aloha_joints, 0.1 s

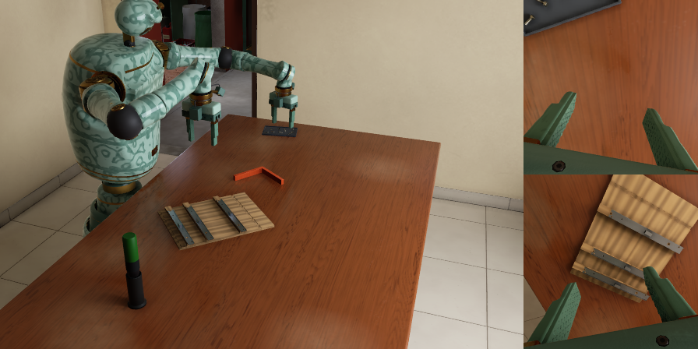R joints 106 57 -78 123 148 -129 38, 416 -240 261, 0 0 -100, 97 -25 0, 70. L joints 87 48 -79 78 115 -107 -55, 580 339 106, 0 0 -100, 89 -47 0, 74. Torso joints 260. Base. Camera 885 -1760 937, -16 88 -45, 98 19 1
[1.516, 0.840, -1.379, 1.360, 2.007, -1.870, -0.952, 0.68, 1.852, 0.993, -1.353, 2.142, 2.575, -2.244, 0.664, 0.64, 0.260, 0.000, 0.000, 0.000]

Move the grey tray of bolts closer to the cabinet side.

[1.464, 0.928, -1.306, 1.349, 2.001, -1.889, -1.382, 0.79, 1.852, 0.993, -1.354, 2.142, 2.575, -2.245, 0.664, 0.64, 0.260, 0.000, 0.000, 0.000]
